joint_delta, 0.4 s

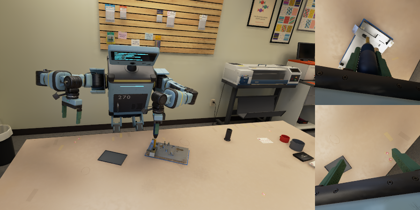R joints 145 71 -102 117 93 -97 90, 453 -382 232, 13 -12 -98, -71 -70 0, 110. L joints 115 25 -78 92 -94 99 147, 535 100 166, 1 -1 -100, -99 16 -2, 34. Torso joints 371. Base. Camera 1467 -184 731, -89 27 -38, 26 96 7

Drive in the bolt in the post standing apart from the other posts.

R500499500499500500500500 L495500495500498498499466 B500500500
